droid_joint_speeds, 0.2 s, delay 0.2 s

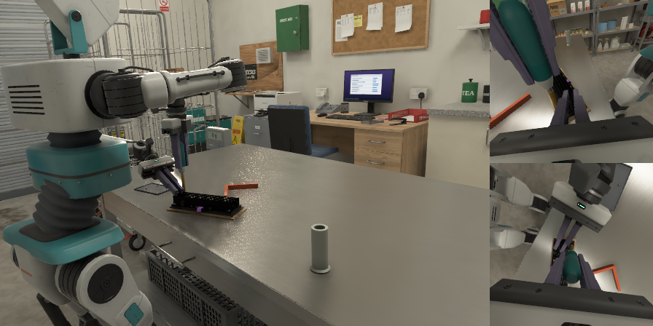R joints 95 16 -99 99 -86 82 -17, 408 -14 153, -1 0 -100, 98 18 -1, 30. L joints 49 43 -81 97 -57 42 -81, 368 -19 66, -15 -87 -46, -98 18 0, 12. Torso joints 363. Base. Camera -490 -983 472, 77 59 -25, 59 -80 -6

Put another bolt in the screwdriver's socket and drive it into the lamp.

[-0.01, 0.01, -0.01, -0.01, -0.01, -0.01, -0.02, 1.00, 0.00, 0.00, 0.00, 0.00, 0.00, 0.00, 0.00, 0.91, 0.000, 0.000, 0.000, 0.00]
